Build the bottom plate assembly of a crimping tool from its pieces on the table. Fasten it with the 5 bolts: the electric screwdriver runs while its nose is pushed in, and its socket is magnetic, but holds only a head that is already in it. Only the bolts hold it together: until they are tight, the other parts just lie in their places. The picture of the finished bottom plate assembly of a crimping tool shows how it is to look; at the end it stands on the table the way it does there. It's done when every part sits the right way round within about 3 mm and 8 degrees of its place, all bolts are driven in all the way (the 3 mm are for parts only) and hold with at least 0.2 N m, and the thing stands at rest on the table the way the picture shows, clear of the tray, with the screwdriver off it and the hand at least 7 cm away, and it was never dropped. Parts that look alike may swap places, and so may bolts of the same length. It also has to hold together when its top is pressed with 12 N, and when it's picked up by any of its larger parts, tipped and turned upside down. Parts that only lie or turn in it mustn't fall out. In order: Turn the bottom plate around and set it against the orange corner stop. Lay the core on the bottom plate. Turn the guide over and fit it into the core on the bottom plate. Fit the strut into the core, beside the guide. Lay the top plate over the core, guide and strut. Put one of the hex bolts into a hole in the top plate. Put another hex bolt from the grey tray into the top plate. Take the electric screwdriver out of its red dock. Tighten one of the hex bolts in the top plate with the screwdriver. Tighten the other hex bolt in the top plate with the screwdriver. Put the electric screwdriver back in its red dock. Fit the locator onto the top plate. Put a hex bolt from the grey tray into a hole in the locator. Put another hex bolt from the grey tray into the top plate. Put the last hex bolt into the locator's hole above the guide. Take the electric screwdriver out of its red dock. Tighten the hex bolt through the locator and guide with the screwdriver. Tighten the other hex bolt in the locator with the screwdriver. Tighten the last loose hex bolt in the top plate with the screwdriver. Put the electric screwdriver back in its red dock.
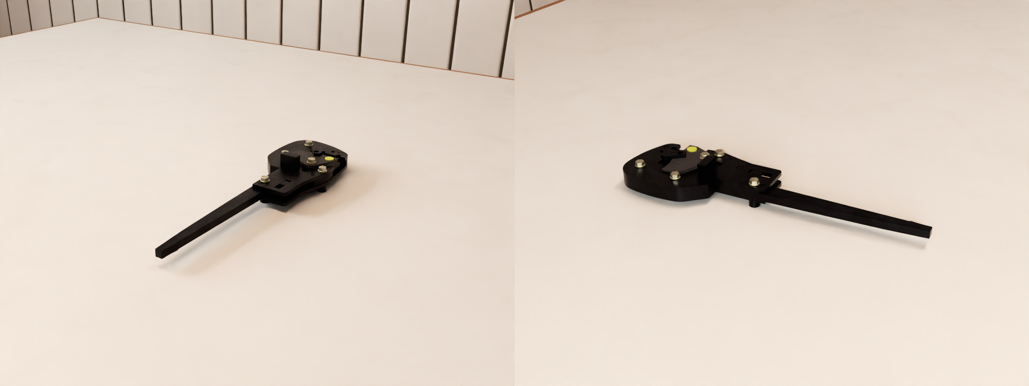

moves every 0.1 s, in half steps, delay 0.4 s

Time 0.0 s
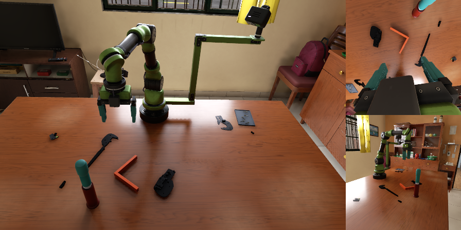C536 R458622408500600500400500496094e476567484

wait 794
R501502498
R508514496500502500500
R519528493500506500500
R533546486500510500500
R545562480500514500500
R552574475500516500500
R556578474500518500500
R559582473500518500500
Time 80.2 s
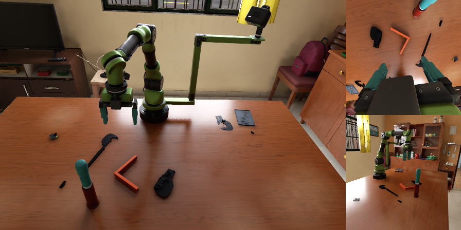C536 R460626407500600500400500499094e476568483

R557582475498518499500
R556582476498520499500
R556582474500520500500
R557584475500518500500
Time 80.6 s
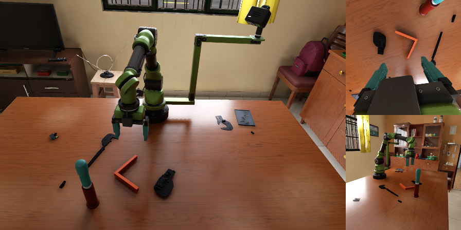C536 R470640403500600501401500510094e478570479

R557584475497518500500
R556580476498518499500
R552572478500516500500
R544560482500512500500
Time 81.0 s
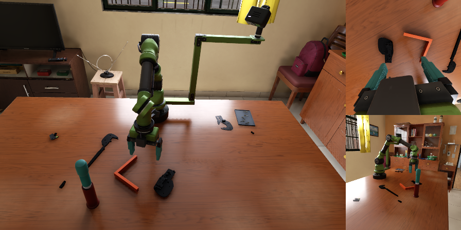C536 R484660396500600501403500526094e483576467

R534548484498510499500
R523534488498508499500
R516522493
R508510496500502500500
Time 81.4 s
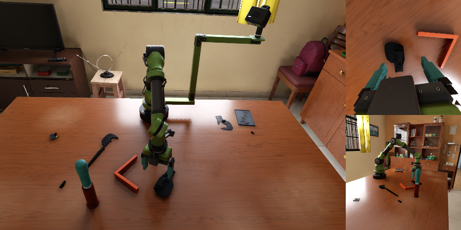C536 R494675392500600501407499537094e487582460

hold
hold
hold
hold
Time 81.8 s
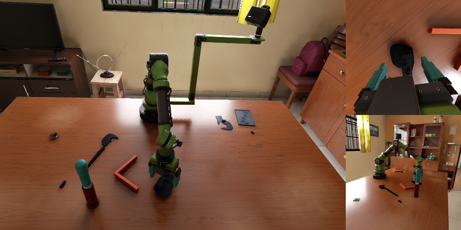C536 R500684389500600500409500542094e491587456

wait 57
R500502500500500500494
R502514501
R503528503499500502492
R503536503
R502536501
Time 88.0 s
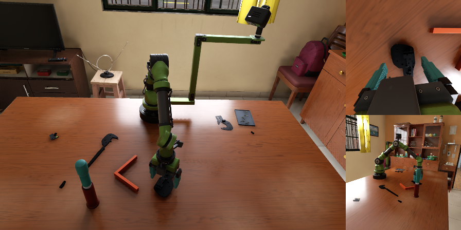C536 R500684389500600500409500542094e491587456

R499528502
R500520500
R500512500
hold
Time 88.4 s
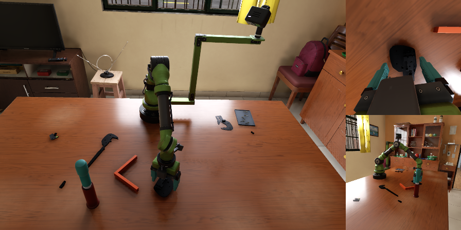C536 R501690390499600500409499542086e491589454

hold
hold
hold
hold
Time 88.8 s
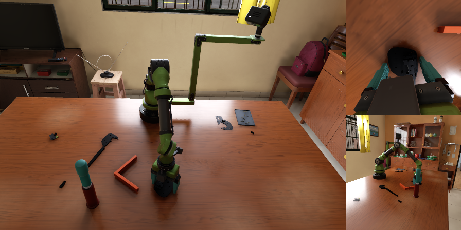C536 R501694390499600500409500542086e492591453

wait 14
R500500500500500500460
R500500500500500500460
R500500500500500500460
hold
hold
R500500500500500500460
R500500500500500500490
R500500500500500500490
R500500500500500500490
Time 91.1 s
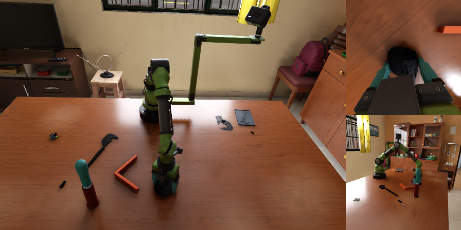C536 R501693390499600500409500542072e492591453

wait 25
R500496500
R500480500500498500500
R499468502500492500500
R501470506500476500500
R501482511500460500500
R498490514500446500500
R497496516501440498500
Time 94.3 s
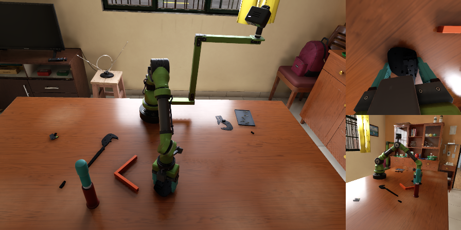C536 R501691390499600500409499541073e491589454

R497498516501438498500
R498498514500438500500
R498500514499438502500
R499500517500438500500
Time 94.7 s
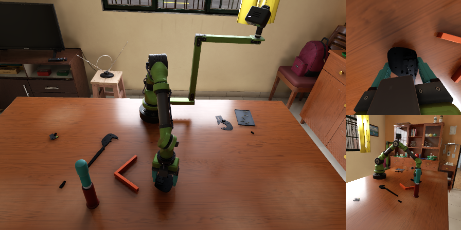C536 R501688392499600500401500515073e489587456

R496498517500438500500
R496498517500438500500
R499498517500438500500
R498498514502438501500
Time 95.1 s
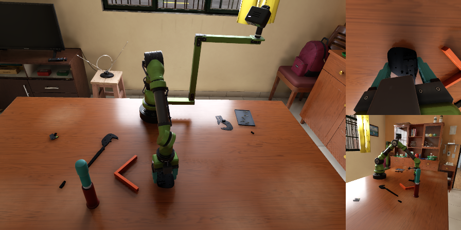C536 R500688395500600500405500469073e485585457

R498498514502440501500
R497498516500438500500
R497498516500438500500
R500498516500438500500
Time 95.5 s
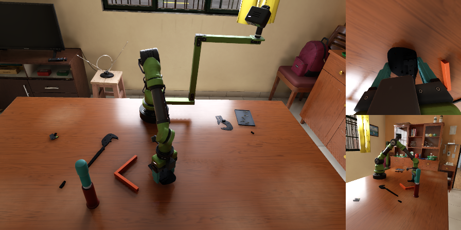C536 R500688400500600500433500425073e481583459

R498498514500438500500
R497498516500438500500
R499498517500438500500
R497500519500438500500
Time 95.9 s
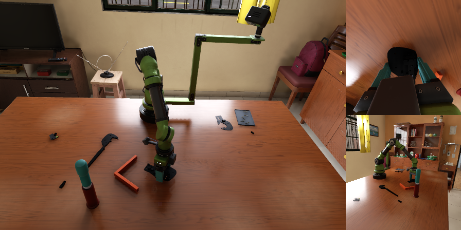C536 R499688403500600500474500403073e477582460

R497498516500438500500
R498498514500438500500
R500498516500438500500
R499498517500440500500
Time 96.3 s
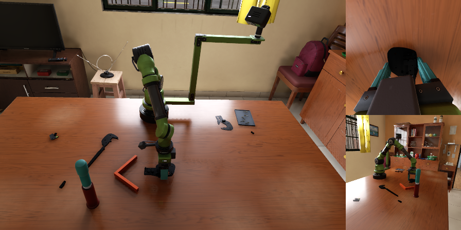C536 R499688406500600500515500401073e475581461

R497498516500444500500
R497502513500450500500
R498510509500460500500
R499520507501472498500
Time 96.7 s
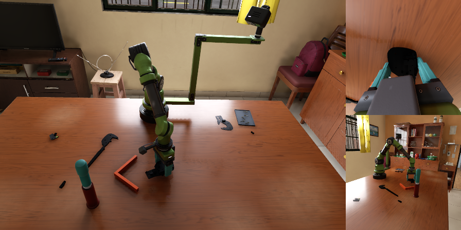C536 R498688410500600500562500422073e470580463

R501522506500486500500e489514488
R500516503500496500500
R500506500
R500502500500500500500
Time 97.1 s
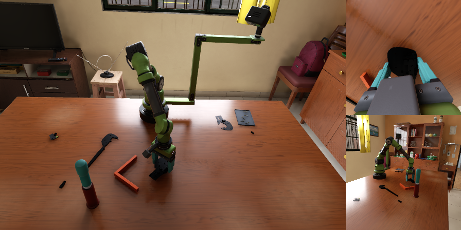C536 R498690413500600500585500448073e468581463

hold
hold
hold
hold
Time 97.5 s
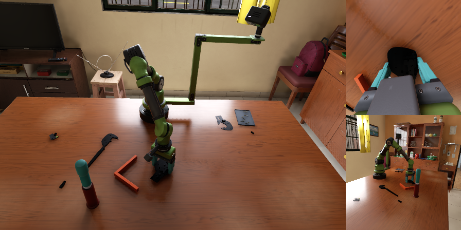C536 R498693413500600501587500451073e467583461

hold
hold
R501502498
R501504498
R498504499
R500498500
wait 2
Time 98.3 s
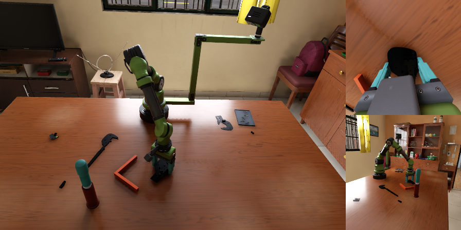C536 R498693413500600501587500451073e467583461

hold
hold
hold
hold
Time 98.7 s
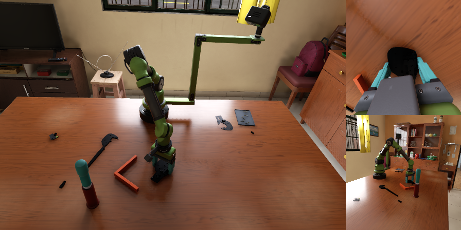C536 R498693413500600501587500451073e467583461

hold
hold
hold
hold
R500500500500500500514
R500500500500500500510
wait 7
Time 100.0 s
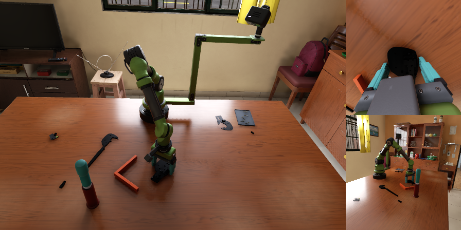C536 R498693413500600501587500451083e467583461

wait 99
R498498499
R498484499
R499466502
R489448507500506500500
R474438515500514500500
R449452530500528500500
R424476544500542500500
R411492551500548500500
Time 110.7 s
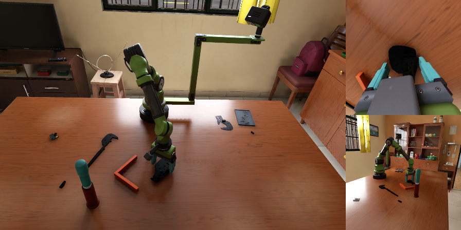C536 R498688413500600501587500451083e467580465

R408500554500550500504
R410504555502550501500
R411506556502550501508
R410504558500550500500
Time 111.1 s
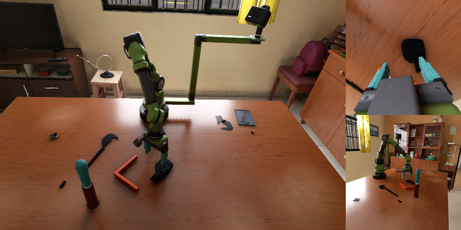C536 R487680419500600500576500435083e465573475

R410502558500550500507
R411500556503550500500e504490529
R411500553503550500500e510492519
R412500552502548501500
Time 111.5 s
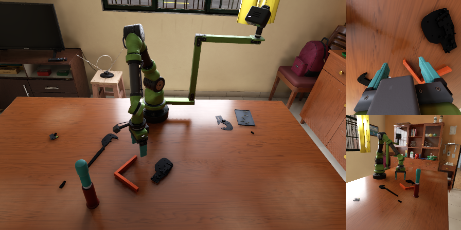C536 R468681431500600500546500411087e464569486

R414500553500548503500e500498513
R418502551502546501500
R426504545500542500500e490502499
R441514534500532500500
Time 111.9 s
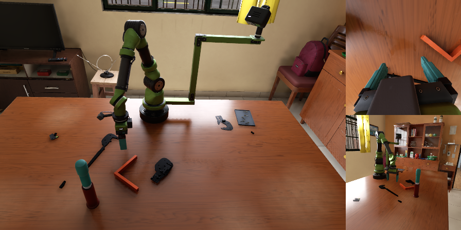C536 R446681444501600500506500400094e464566494

R459524521502520501500
R477526512502512501500e484510482
R492520504
R500512500
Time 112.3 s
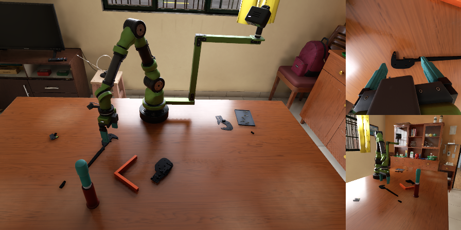C536 R431681454501600500476500403094e463566495

hold
hold
hold
hold
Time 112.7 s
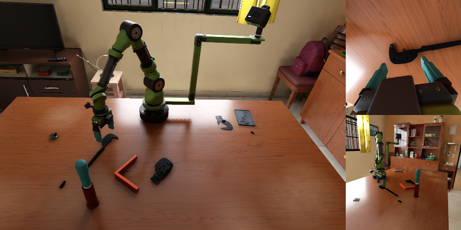C536 R425686457501600500466500406094e459568492

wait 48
R500502500
R498510499
R497520500
R497526500
R497526500
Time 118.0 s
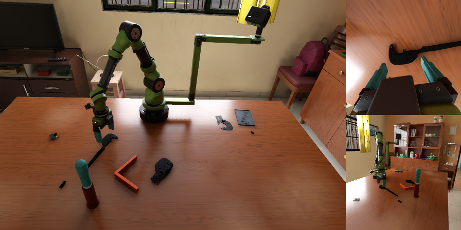C536 R425687457500600500466500406094e459568492

R497522500
R498514499
R500506500
R500502500
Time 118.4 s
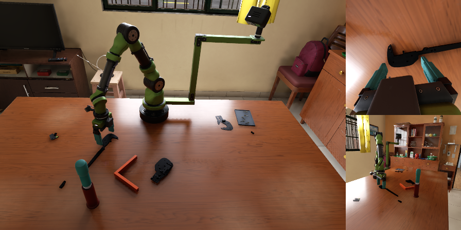C536 R425692457500600500466501406094e456571489

hold
hold
hold
hold
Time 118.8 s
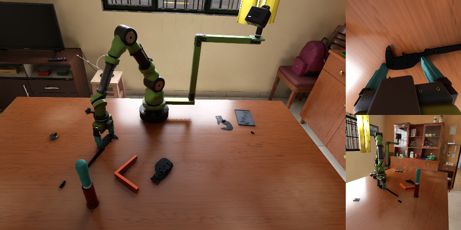C536 R425694457500600500466500406094e454571488

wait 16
R500500500500500500460
R500500500500500500460
R500500500500500500460
R500500500500500500460
R500500500500500500490
R500500500500500500490
R500500500500500500490
hold
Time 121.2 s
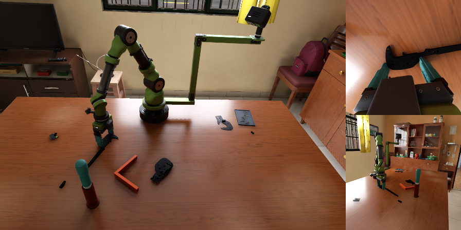C536 R425694457500600500466500406085e454571488

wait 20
R500498500
R500486500
R501468498
R511452493
R524444486498502499500
R546460473500506500500
R566482461500508500500
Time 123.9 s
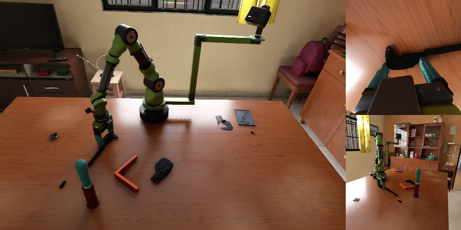C536 R425692457500600501466501406085e455571488

R583494454500508500500
R588496451498508499500
R591496451498508499500
R591494451498508499500
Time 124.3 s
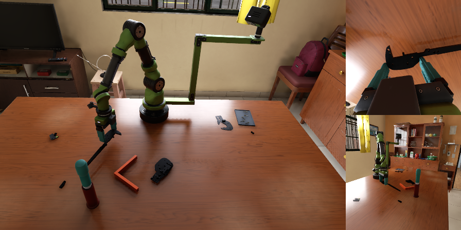C536 R432683453500600501463501407085e463567493

R588492451500508500500
R587492452500510500500
R589494452498510499500
R591496451498508499500
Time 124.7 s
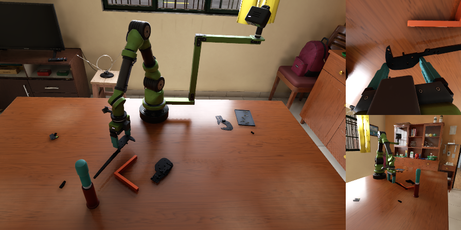C536 R451682442500600501458501409085e469566490

R588496451498508499500
R586494450498508499500
R580496454500508500500
R570502460500508500500
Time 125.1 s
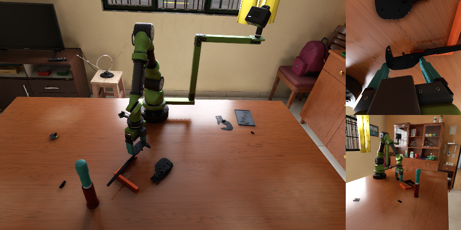C536 R472681431500600501451501413085e475568484

R551514470498506499500
R534524481
R518526491
R507520495
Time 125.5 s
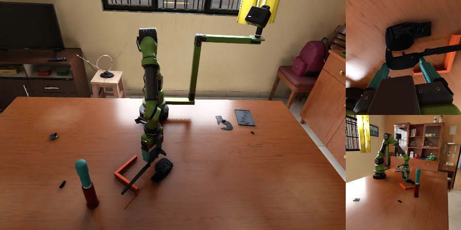C536 R488681422500600501446501416085e479570478

R501510498
hold
R499500502499502502500
hold
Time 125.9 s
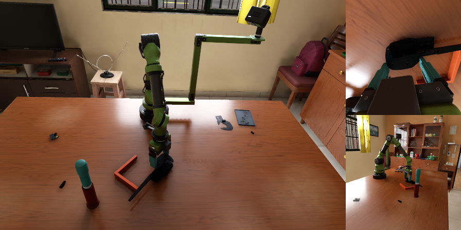C536 R494686418500600501444501417085e481573472

hold
hold
hold
hold
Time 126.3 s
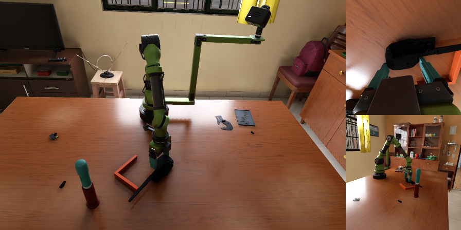C536 R494687418500600501444501417085e482574471

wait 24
R501504498
R501506498
R500504500
hold
hold
hold
hold
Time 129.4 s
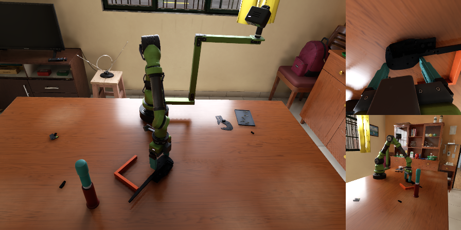C536 R495688418500600501444500417085e482574470

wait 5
R500502500
R500504500
R500506500
R500506500498498499500
R500508500
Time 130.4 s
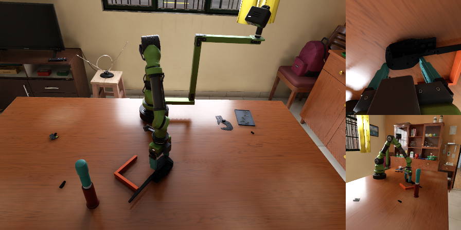C536 R495688418500600501444500417085e482574470

R500496500500500500500
hold
hold
hold
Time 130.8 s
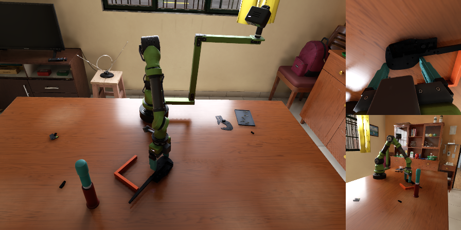C536 R494690418500600500444500417085e482575470

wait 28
R501498498
hold
hold
R501500498498498499500
hold
R502500501
hold
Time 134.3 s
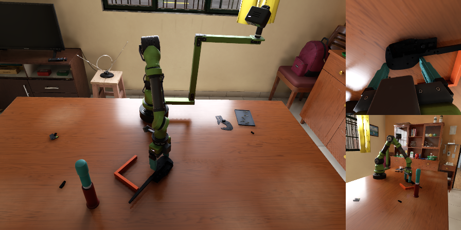C536 R494689418500600501444501417085e482575470

R500498500
R498500499500502500500
R498500496
R500498497499502502500
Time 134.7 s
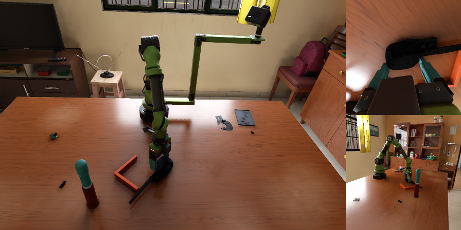C536 R494689418501600500445500417085e481575470

R500498497499502502500
R501498498
hold
R500498500498498499500
R499498502
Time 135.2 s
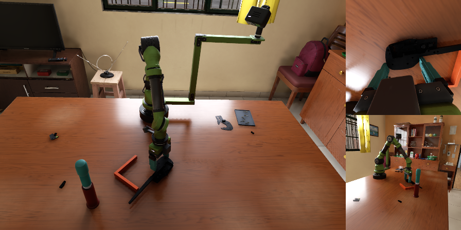C536 R494689418500600500444501417085e482575469

R497498500500498500500
hold
R498500499499498502500
hold
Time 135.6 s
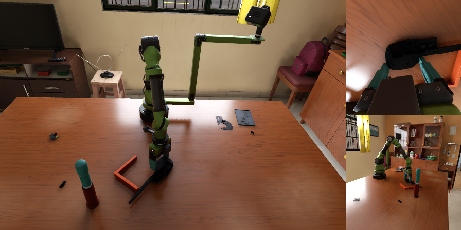C536 R494689418501600500444500417085e481575469

R500500500500500500500
R500500500500502500500
R500500500
R500500500
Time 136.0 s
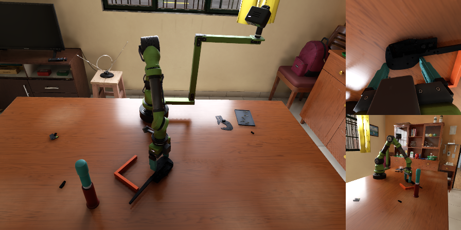C536 R494689418500600500445500416085e482575469

hold
hold
hold
hold
hold
